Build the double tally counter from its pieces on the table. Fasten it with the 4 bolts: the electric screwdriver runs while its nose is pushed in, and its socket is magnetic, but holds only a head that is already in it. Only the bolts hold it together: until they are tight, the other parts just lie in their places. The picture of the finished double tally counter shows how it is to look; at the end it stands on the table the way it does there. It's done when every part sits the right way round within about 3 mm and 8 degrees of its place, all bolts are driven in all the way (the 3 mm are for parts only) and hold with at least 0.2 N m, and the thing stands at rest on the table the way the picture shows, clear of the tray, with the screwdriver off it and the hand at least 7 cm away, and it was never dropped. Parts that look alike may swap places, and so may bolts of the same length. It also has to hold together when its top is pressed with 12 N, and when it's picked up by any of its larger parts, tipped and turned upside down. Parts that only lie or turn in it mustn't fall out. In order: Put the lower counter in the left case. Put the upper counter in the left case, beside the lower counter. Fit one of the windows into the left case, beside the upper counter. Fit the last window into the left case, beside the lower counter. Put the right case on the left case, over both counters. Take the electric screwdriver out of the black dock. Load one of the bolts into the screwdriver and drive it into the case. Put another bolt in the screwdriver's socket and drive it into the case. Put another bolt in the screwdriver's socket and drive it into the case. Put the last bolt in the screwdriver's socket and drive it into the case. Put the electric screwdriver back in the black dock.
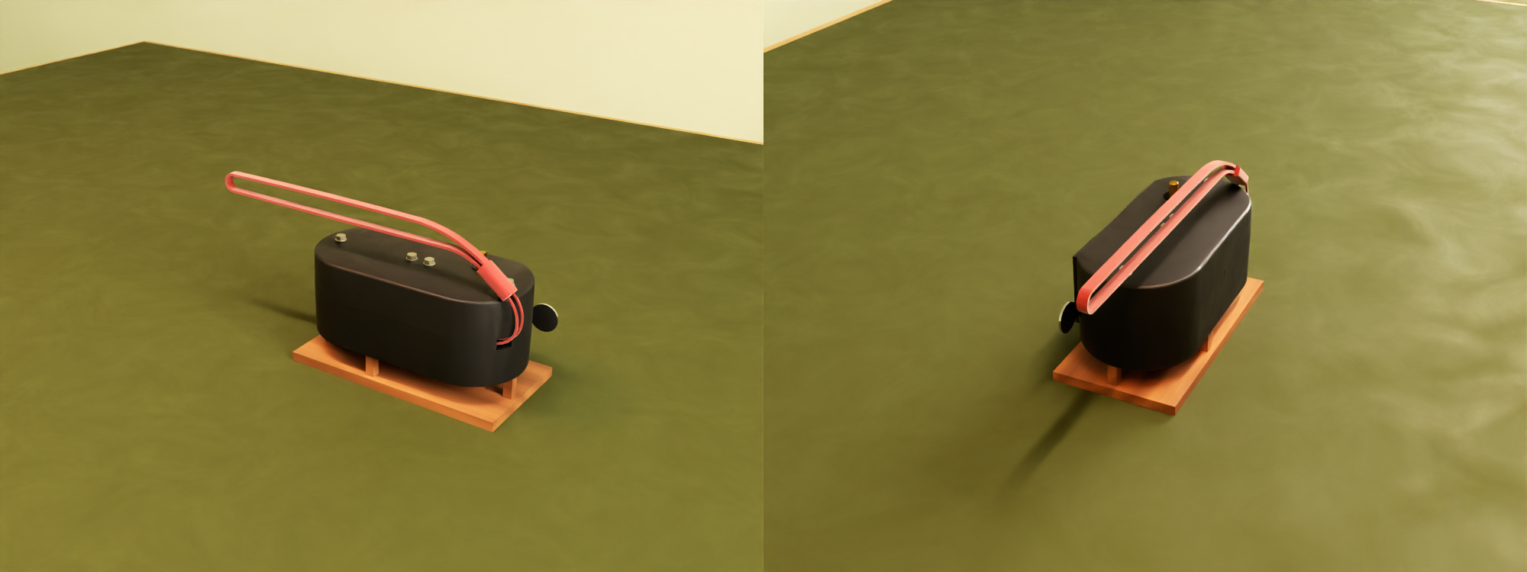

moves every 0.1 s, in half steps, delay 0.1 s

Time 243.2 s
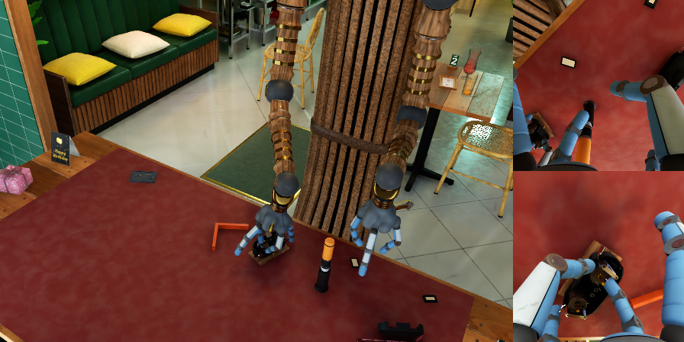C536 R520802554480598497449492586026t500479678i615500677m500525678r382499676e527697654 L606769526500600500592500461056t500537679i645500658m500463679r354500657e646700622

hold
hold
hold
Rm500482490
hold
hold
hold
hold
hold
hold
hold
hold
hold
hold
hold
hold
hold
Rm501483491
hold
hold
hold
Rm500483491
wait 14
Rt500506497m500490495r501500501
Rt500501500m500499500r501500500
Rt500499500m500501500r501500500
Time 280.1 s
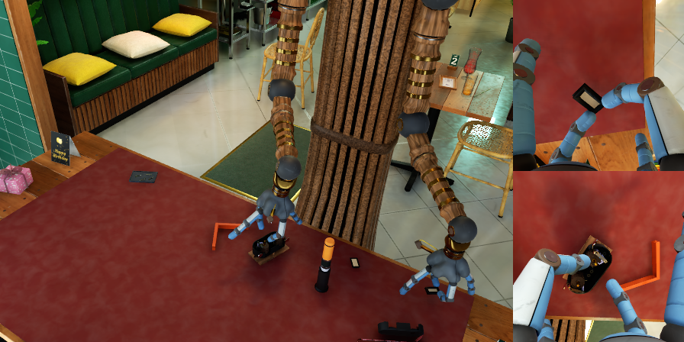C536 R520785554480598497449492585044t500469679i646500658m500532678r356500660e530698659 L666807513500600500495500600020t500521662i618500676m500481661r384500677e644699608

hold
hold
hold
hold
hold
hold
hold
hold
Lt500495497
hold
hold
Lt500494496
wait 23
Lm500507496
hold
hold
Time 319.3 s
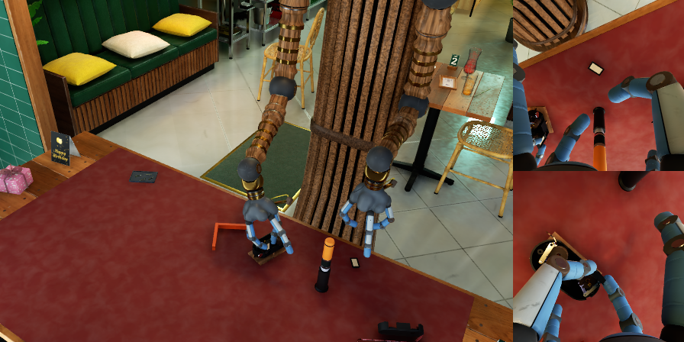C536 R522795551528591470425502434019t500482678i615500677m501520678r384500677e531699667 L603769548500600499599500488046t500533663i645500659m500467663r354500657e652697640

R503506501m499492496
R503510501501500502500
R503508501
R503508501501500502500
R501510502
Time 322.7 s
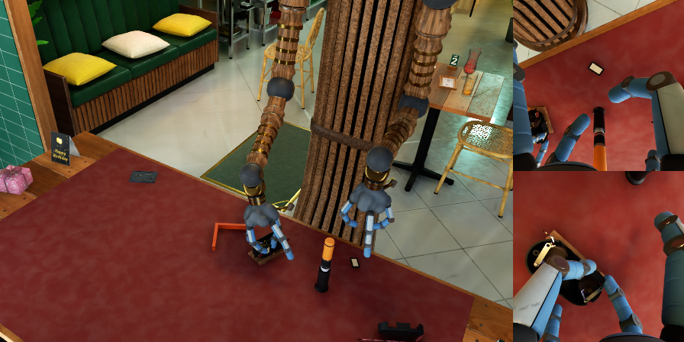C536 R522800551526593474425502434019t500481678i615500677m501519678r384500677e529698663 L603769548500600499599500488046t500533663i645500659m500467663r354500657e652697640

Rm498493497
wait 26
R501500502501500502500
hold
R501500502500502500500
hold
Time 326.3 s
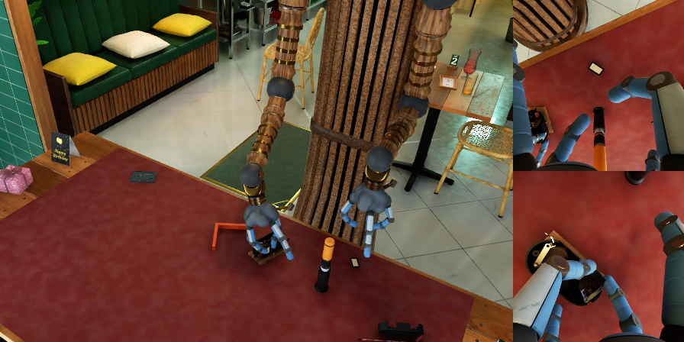C536 R522800551526593474425502434019t500481678i615500677m500520678r384500677e529698664 L603769548500600499599500488046t500533663i645500659m500467663r354500657e652697640

hold
hold
R499500503497502499500
hold
hold
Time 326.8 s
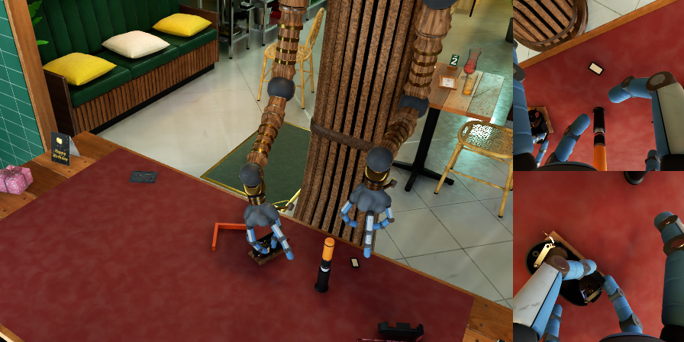C536 R522800551526593473424502435019t500481678i615500677m500520678r384500677e530699664 L603769548500600499599500488046t500533663i645500659m500467663r354500657e652697640

hold
R501500502499500498500t500505498
R501500502497500499500
R501498502
R501498502499502498500
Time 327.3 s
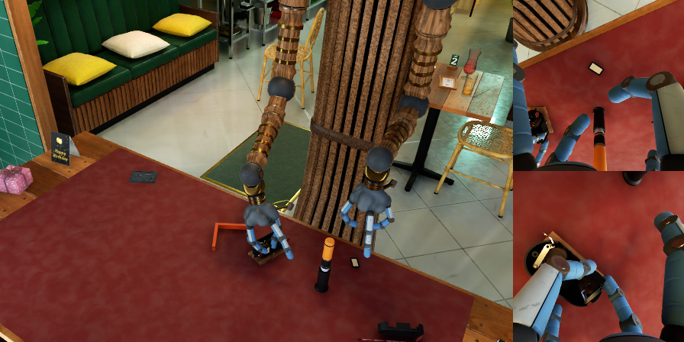C536 R522800551526592472424501435019t500481678i615500677m500520678r384500677e530699665 L603769548500600499599500488046t500533663i645500659m500467663r354500657e652697640

R501498502499502498500
hold
R499498503497500499500
hold
hold
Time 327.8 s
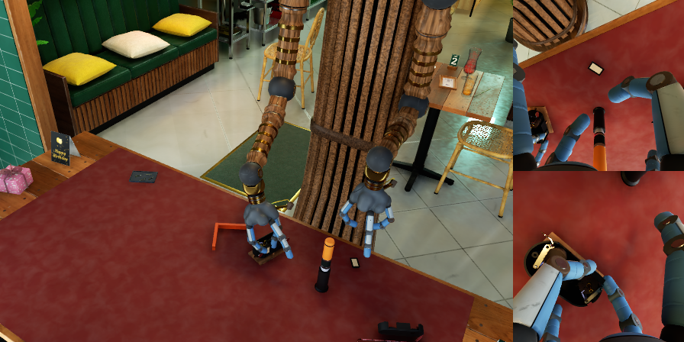C536 R522800551527592470424501435019t500481678i615500677m499520678r384500677e531699666 L603769548500600499599500488046t500533663i645500659m500467663r354500657e652697640

R499500503
R499504503500502500500t500505497
R501504502m500493496
R503504501501500502500
R502504499502500503500m499493497
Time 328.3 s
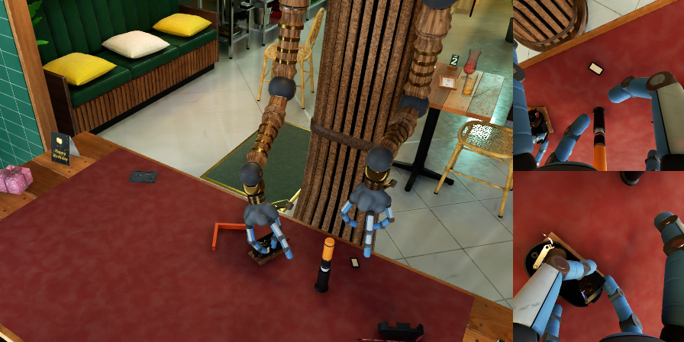C536 R522800551526592470423501436019t500481678i615500677m500520678r384500677e531699666 L603769548500600499599500488046t500533663i645500659m500467663r354500657e652697640

hold
R501504502501500502500
R499504503503500501500
R499498503500500500500
R499500503500500500500
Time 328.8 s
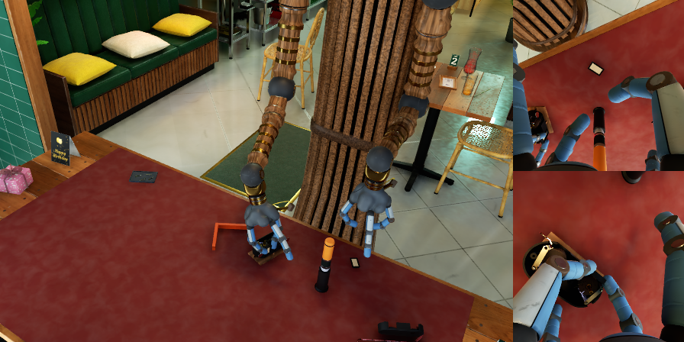C536 R522801550525592471423501436019t500481678i615500677m500520678r384500677e530699665 L603769548500600499599500488046t500533663i645500659m500467663r354500657e652697640

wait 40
Rm499492496
hold
hold
hold
hold
hold
hold
hold
hold
hold
hold
hold
Rm499493497
R500500504
hold
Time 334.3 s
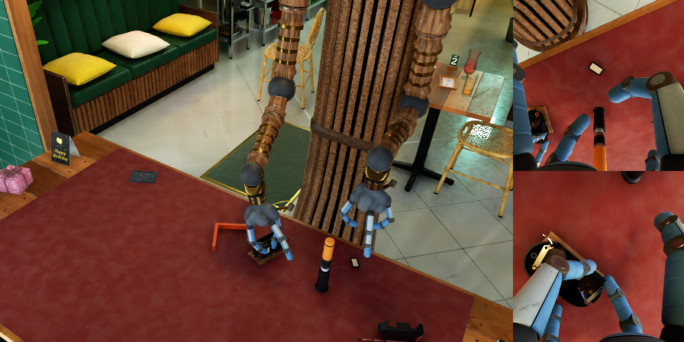C536 R522800550525592471423501436019t500481678i615500677m500520678r384500677e530699665 L603769548500600499599500488046t500533663i645500659m500467663r354500657e652697640

hold
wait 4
Rm499492496
R499502503499500498500
hold
hold
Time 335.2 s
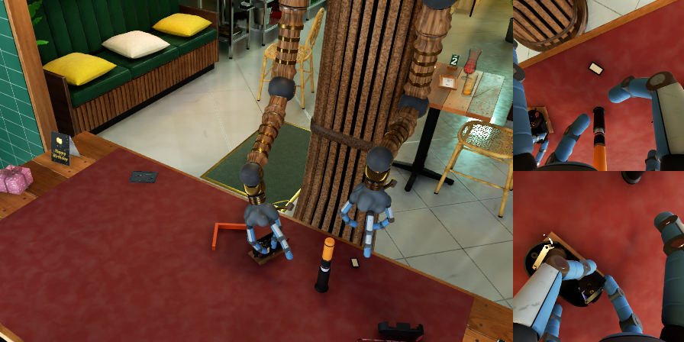C536 R522800551526592471423501436019t500481678i615500677m501520678r384500677e530699665 L603769548500600499599500488046t500533663i645500659m500467663r354500657e652697640

R501500502498500501500
R501500502497500499500
hold
hold
R500500504499500498500
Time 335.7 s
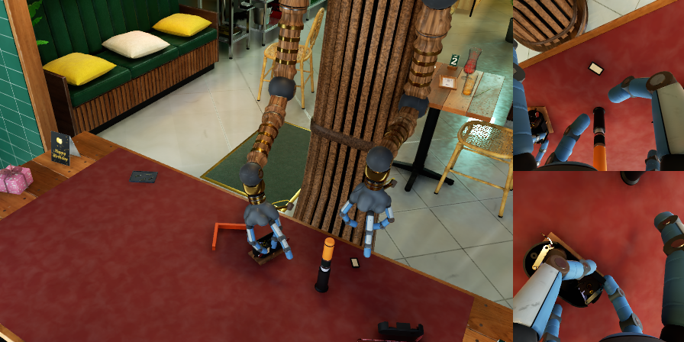C536 R522800551526592470423501436019t500481678i615500677m500520678r384500677e531699666 L603769548500600499599500488046t500533663i645500659m500467663r354500657e652697640

hold
R499500503497500499500
hold
R502500503499500498500
hold
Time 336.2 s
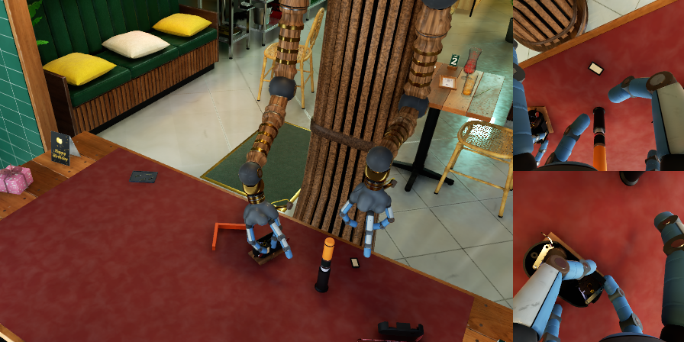C536 R522800551527591468423501436019t500481678i615500677m500520678r384500677e531699666 L603769548500600499599500488046t500533663i645500659m500467663r354500657e652697640

R501500502499498498500
hold
R500498504497500499500
hold
R501500502499500498500
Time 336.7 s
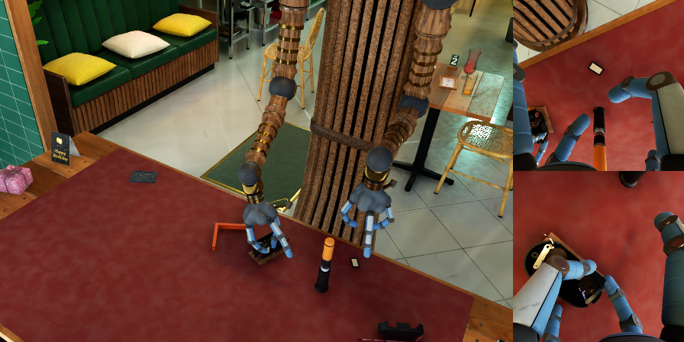C536 R522800551528590467424501435019t500481678i615500677m500520678r384500677e531699667 L603769548500600499599500488046t500533663i645500659m500467663r354500657e652697640

R501500502499500498500
R499498503499500498500
R501498502499500498500
hold
R501498502497500499500
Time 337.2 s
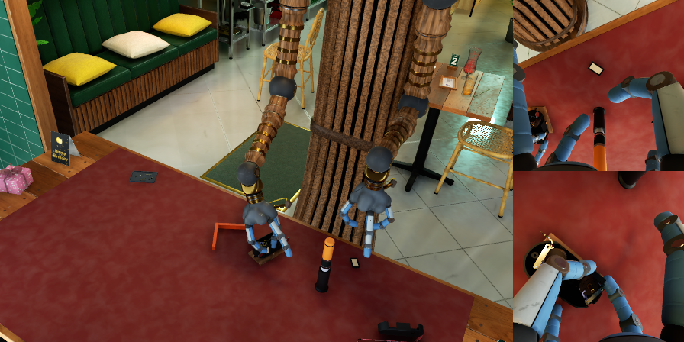C536 R522800551530589467424501435019t500481678i615500677m500520678r384500677e531699667 L603769548500600499599500488046t500533663i645500659m500467663r354500657e652697640

hold
R499498503499500498500
R499498503499500498500
R501500502
R503502501
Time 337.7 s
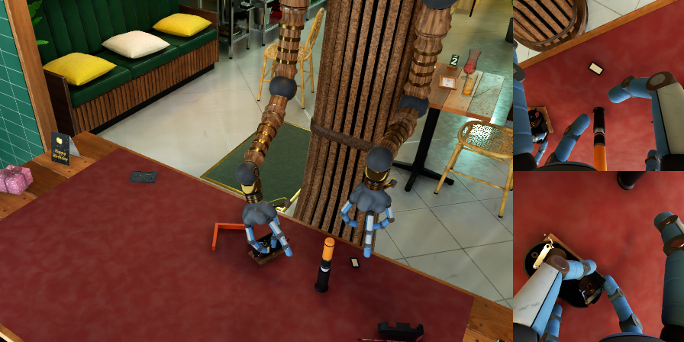C536 R522800551531589465424501435019t500481678i615500677m500520678r384500677e531699667 L603769548500600499599500488046t500533663i645500659m500467663r354500657e652697640

R503502501
R503502501501500502500
R503502501504500502500
R501502502
R501502502501500502500
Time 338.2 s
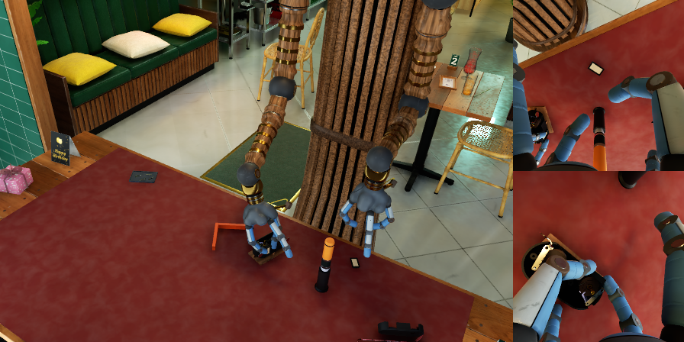C536 R522801551530590467424501435019t500481678i615500677m500520678r384500677e531699667 L603769548500600499599500488046t500533663i645500659m500467663r354500657e652697640

R501500502501500502500
R501500502
R500500500501500502500m500492496
hold
hold
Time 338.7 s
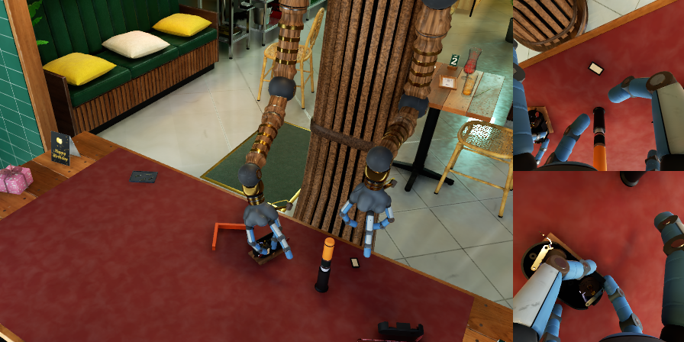C536 R522802551528591468424501435019t500481678i615500677m500520678r385500677e531699666 L603769548500600499599500488046t500533663i645500659m500467663r354500657e652697640

R501498502
hold
hold
hold
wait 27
Rt500503499m500495498
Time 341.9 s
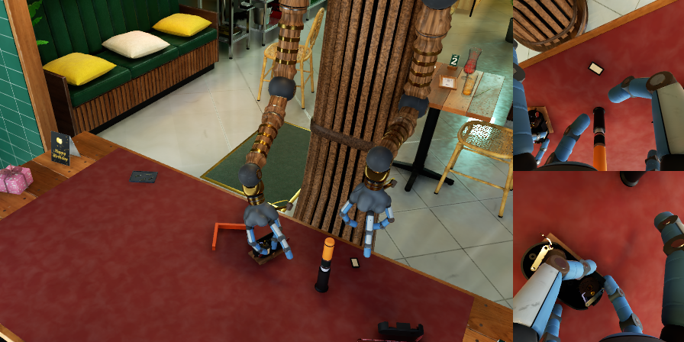C536 R522802551528590468424501435019t500481678i615500677m500520678r385500677e531699666 L603769548500600499599500488046t500533663i645500659m500467663r354500657e652697640

Rt500501500m500499500
Rt500499500m500501500
Rm500501500
Rt500498499m500502499
Rt500497499m500502499
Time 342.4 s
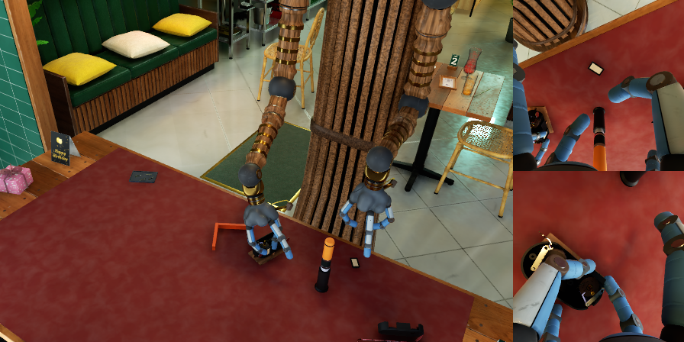C536 R522801551528590468424501435023t500480678i615500677m500522679r385500677e531699666 L603769548500600499599500488046t500533663i645500659m500467663r354500657e652697640

Rt500494500i509500496m500506500r491500496
Rt500494501i519500490r483500491
Ri520500489r483500490
Ri516500489r484500489
R501496502t500499500i511500492r486500489
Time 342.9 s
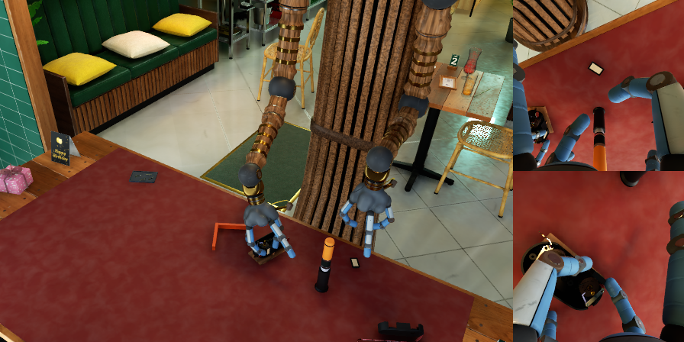C536 R523802551528590468424501435035t500473679i634500667m500527678r368500669e531699666 L603769548500600499599500488046t500533663i645500659m500467663r354500657e652697640

R501490502i508500493r489500491
R500478500i507500494r493500494
R500460500r496500497
R501448502
R501440502
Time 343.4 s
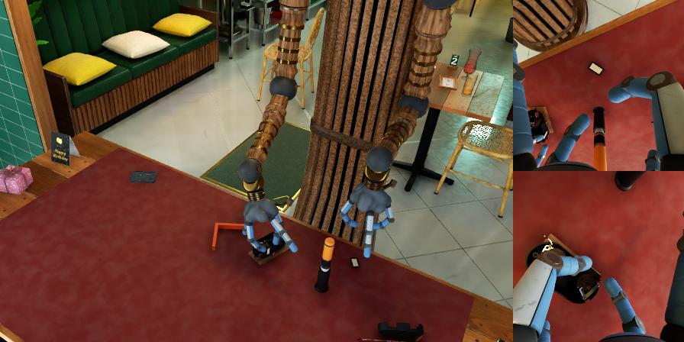C536 R522795550528590468424501436036t500472679i645500658m500528678r354500658e532699667 L603769548500600500599500488046t500533663i645500659m500467663r354500657e652697640

R501442502
R501460502
R501478502
R501490502
hold
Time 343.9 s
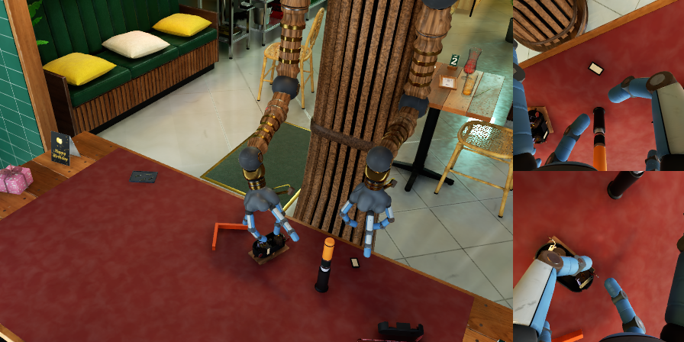C536 R522784550528590468424501436036t500472679i646500658m500528678r354500658e534699670 L603769548500600499599500488046t500533663i645500659m500467663r354500657e652697640

hold
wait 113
Lt500503502m500497502
Lt500517511m500483511
Lt500542518m500455519
Lt500557514m500442514
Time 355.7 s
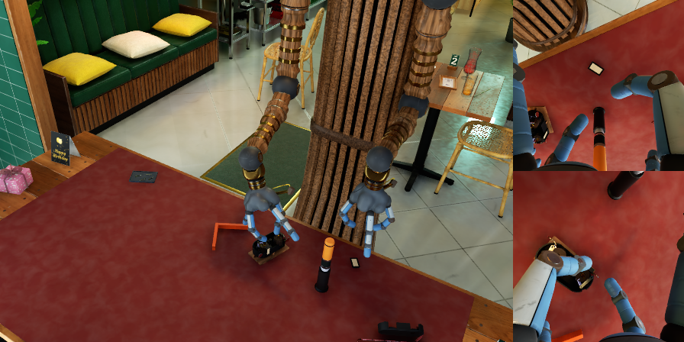C536 R523784550528590468424501435036t500472679i646500658m500528678r354500658e534699670 L603769548500600499599500488068t500544671i645500659m500457671r354500657e652697640

Lt500553504m500447505
Lt500534497m500465497
Lt500517497m500481497
Lt500507499
hold
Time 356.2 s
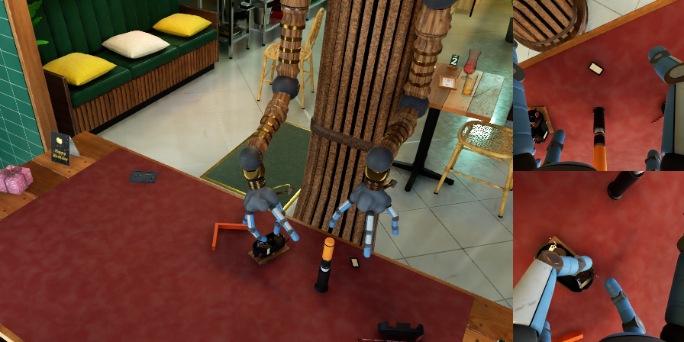C536 R523784550528590468424501435036t500472679i646500658m500528678r354500658e534699670 L603769548500600499599500488196t500608679i645500659m500392679r354500657e652697640

hold
Lt500494500i501500499m500502500
L499502503t500487500m500508500
L500506504500498500500m500512500
L501506502t500492499m500511499
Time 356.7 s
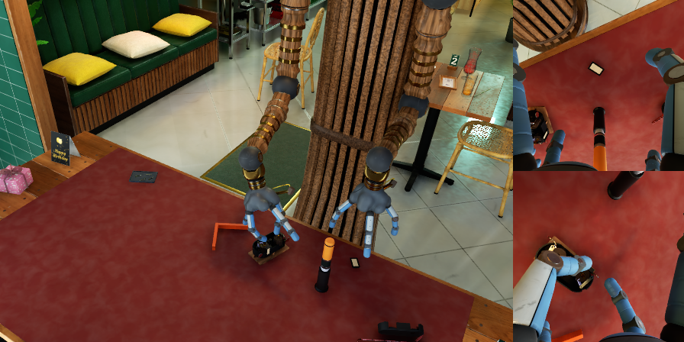C536 R523784550528590468424501435036t500472679i646500658m500528678r354500658e534699670 L603770548500600500599500488185t500600680i644500659m500396679r354500657e652697640

L501506502t500495499m500510499
L501506502500498500500t500495500m500511500
L499508503t500495500m500512500
L499510503500498500500t500493500m500512500
L500514504498496501500t500492500m500512500
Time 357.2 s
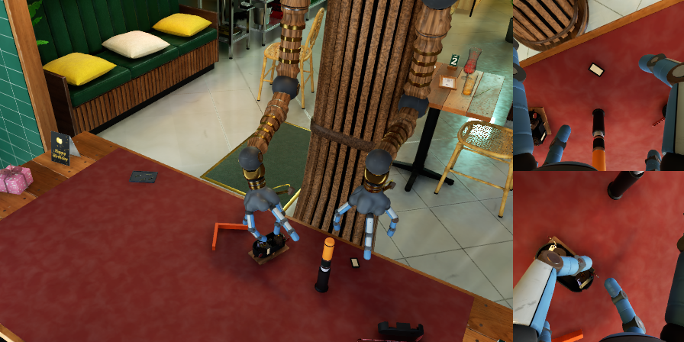C536 R523784550528590468424501435036t500472679i646500658m500528678r354500658e534699670 L603772548500600500599500490157t500591679i644500660m500414679r354500657e652697640

L500518504498496501500t500492500m500512500
L500522504500496500500t500493500m500512500
L499522503500494500500t500493500m500512500
L500522504500494500500t500492500m500512500
L500524504500494500500t500491500m500512500
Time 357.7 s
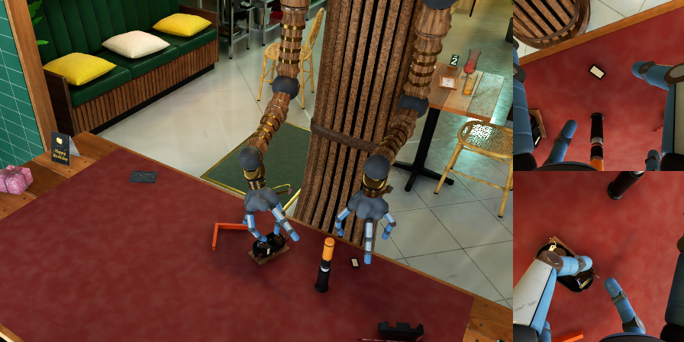C536 R523784550528590468424501435036t500472679i646500658m500528678r354500658e534699670 L603778549500600500600500495127t500578679i644500660m500432679r354500657e652697640

L500526504500494500500t500491500m500512500
L500526504498494501500t500490500m500512500
L500528507498494501500t500488500m500512500
L499530505500494500500t500488500m500512500
L499532503500494500500t500488500m500512500
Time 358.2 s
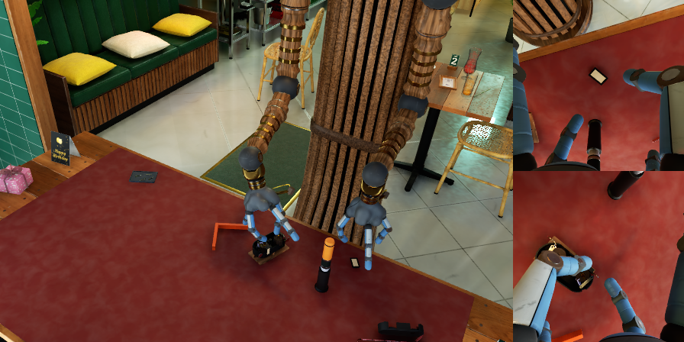C536 R523784550528590468424501435036t500472679i646500658m500528678r354500658e534699670 L602786550500600500600500500092t500562679i644500660m500450679r354500657e652697641

L499530503498494501500t500488500m500512500
L500526504498494501500t500488500m500512500
L500522504500496500500t500488500m500512500
L500520504500498500500t500488500m500506500
L500522504500498500500t500488500m500506500
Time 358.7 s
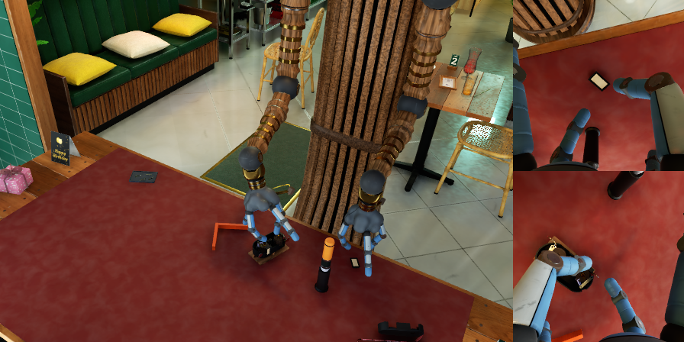C536 R523784550528590468424501435036t500472679i646500658m500528678r354500658e534699670 L602794550500600500600500505055t500543679i644500660m500468679r354500657e651698639

L501522502t500488500
L501520502500498500500t500498499m500506498r501500501
L503518501t500491495i499500501m500517492r504500503
L501514502t500484491i495500504m500526485r507500506
L501508502t500481490i492500507m500526484r508500506
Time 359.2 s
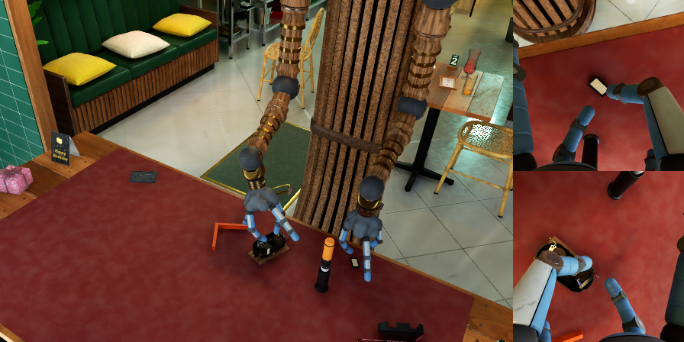C536 R523784550528590468424501435036t500472679i646500658m500528678r354500658e534699670 L602800550500600500600500507027t500528676i643500660m500481675r357500660e650698638

L501504502t500488494i491500507m500515490r508500506
L501504502t500498500i492500506m500501500r508500506
L501506502t500512509i509500492m500474515r491500493
L502506503t500513509i509500493
Li510500492
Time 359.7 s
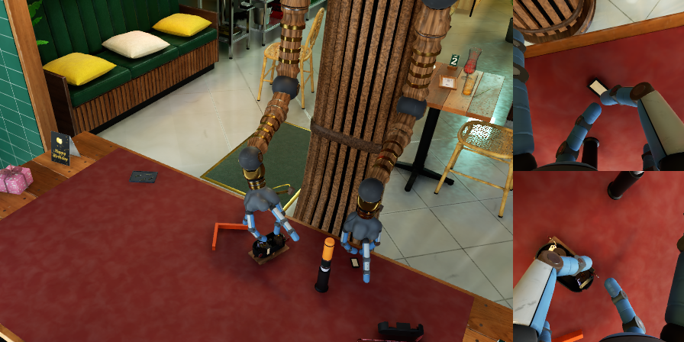C536 R523784550528590468424501435036t500472679i646500658m500528678r354500658e534699670 L603802551500600500600500507016t500521675i638500664m500486673r360500663e650698637

L499500503t500504502i505500495r497500497
Lt500503501
Lt500501500i502500498
Li503500497
Li503500497
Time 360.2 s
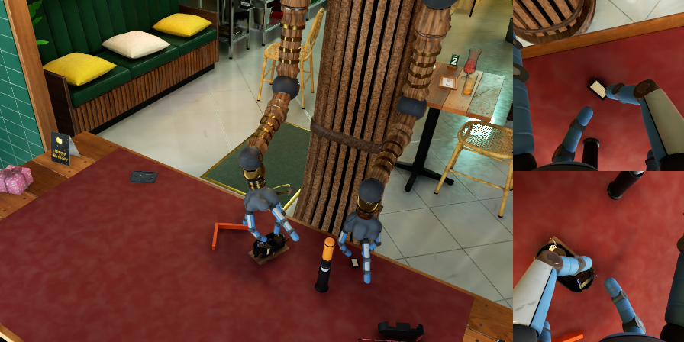C536 R523784550528590468424501435036t500472679i646500658m500528678r354500658e534699670 L602802551500600500600500507036t500528679i642500661m500473679r354500658e650698637

Li505500496
hold
Li505500496
Li504500497
Li502500498
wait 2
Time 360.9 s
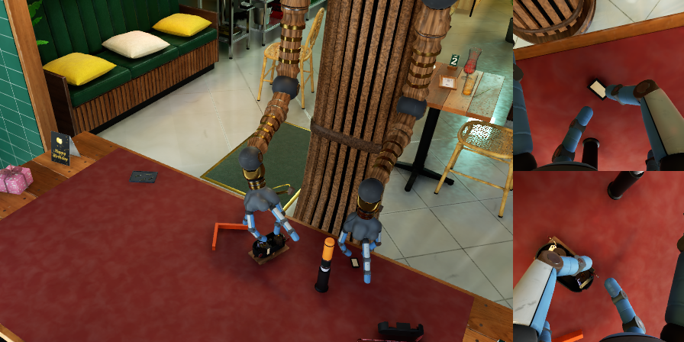C536 R523784550528590468424501435036t500472679i646500658m500528678r354500658e534699670 L602802551500600500600500507036t500528679i646500658m500473679r354500657e650698637

hold
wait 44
L502502499
L504510495
L504520491
L503530485
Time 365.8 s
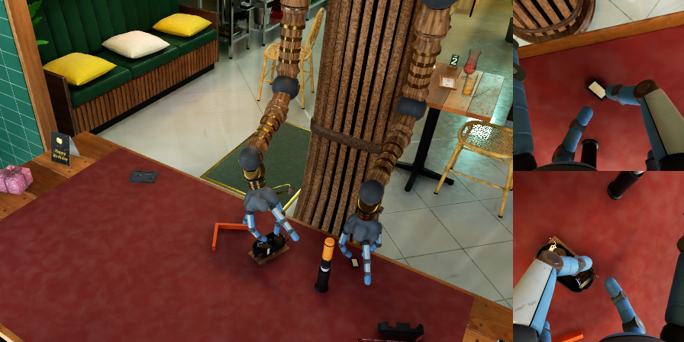C536 R523784550528590468424501435036t500472679i646500658m500528678r354500658e534699670 L603804550500600500600500507036t500528679i644500659m500473679r354500657e649698637

L502530483
L501524490
L502516496498500501500
L504512502
L501508502
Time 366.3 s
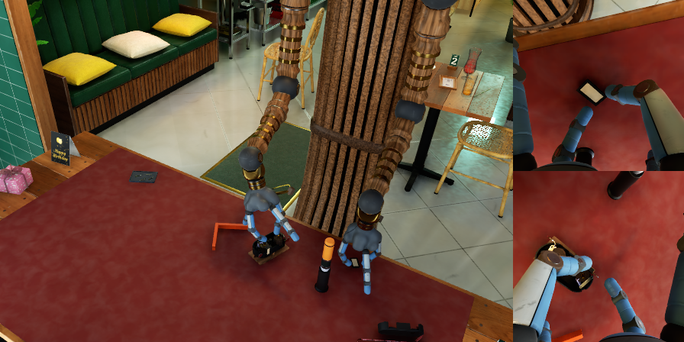C536 R523784550528590468424501435036t500472679i646500658m500528678r354500658e534699670 L603811547500600500600500507036t500528679i644500659m500473679r354500657e647699632

L501504502
hold
L500500500
Lt500495500i502500498m500504500
Lt500494500m500505500
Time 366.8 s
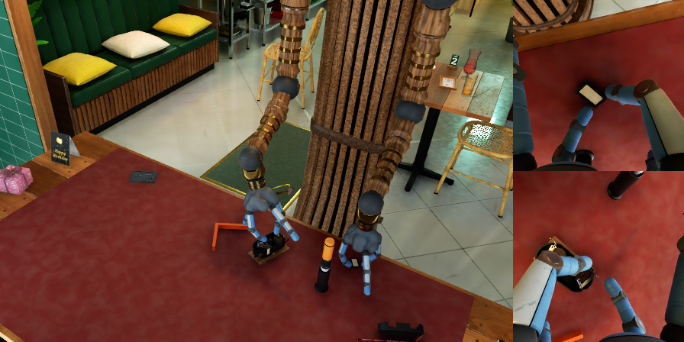C536 R523784550528590468424501435036t500472679i646500658m500528678r354500658e534699670 L603812546500600500600500507036t500528679i644500659m500473679r354500657e647699631

Lt500494500m500505500
Lt500494500m500505500
Lt500494500m500505500
Lt500494500m500506500
Lt500497498i502500498m500504497r501500501
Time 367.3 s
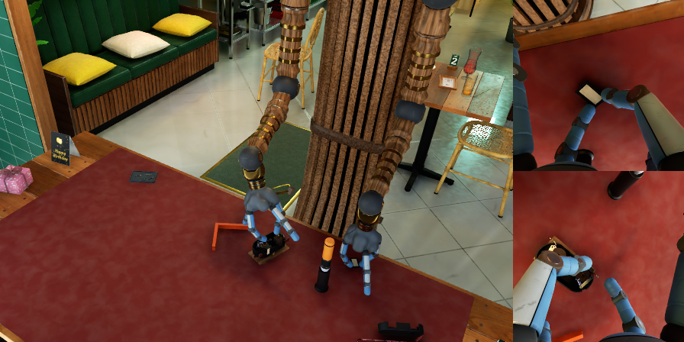C536 R523784550528590468424501435036t500472679i646500658m500528678r354500658e534699670 L603812546500600500600500507020t500519680i643500660m500479680r354500657e647699631

Lt500495496i499500500m500508495r505500505
Lt500496496i498500502r507500506
Lt500494498i498500502m500508497r508500506
Lt500496499i498500501m500507498r506500505
Lt500496499i497500502m500507497r508500506
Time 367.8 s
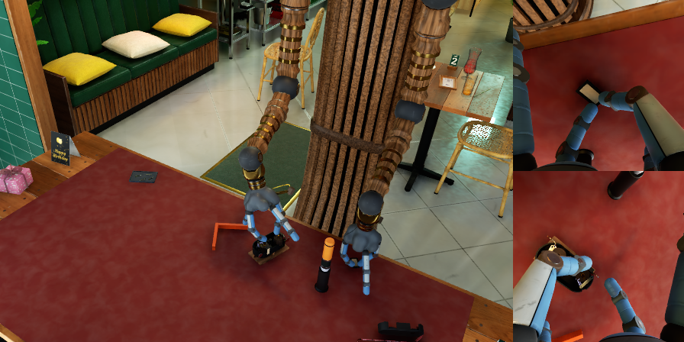C536 R522784550528590468424501435036t500472679i646500658m500528678r354500658e534699670 L603812546500600500600500507009t500513677i639500664m500485677r362500664e647699631

Lt500496498i495500504m500508496r508500506
L501500502t500495497i492500505m500509495
L501498502i492500505r506500504
Li494500504r505500503
L501496502i492500505r505500503
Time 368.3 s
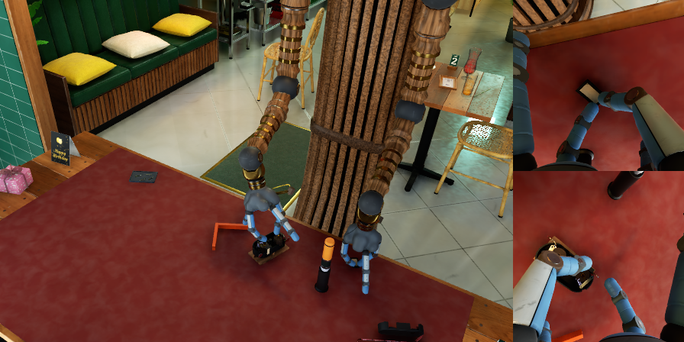C536 R523784550528590468424501435036t500472679i646500658m500528678r354500658e534699670 L603812546500600500600500507006t500513677i629500670m500487676r371500671e647699631

Li492500504r504500502
Li495500503r504500502
L499496503i496500502r504500502
Li496500502r504500502
L501496502i498500501r504500502
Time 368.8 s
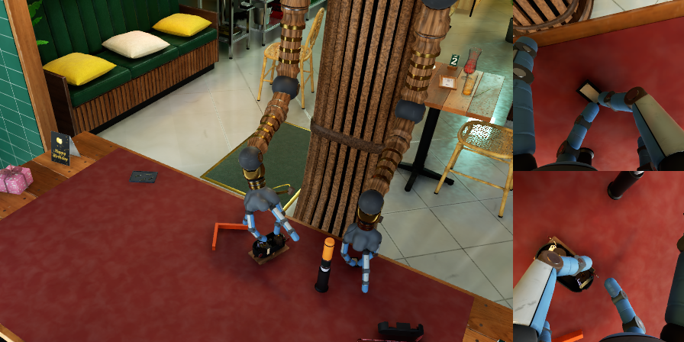C536 R523784550528590468424501435036t500472679i646500658m500528678r354500658e534699670 L603811546500600500600500507006t500513677i621500675m501488676r378500674e647699632

L503494501i498500501
L502492499i498500501r503500501
L500488500i498500500
L499484503i499500500r502500501
L499482503i498500500r502500501
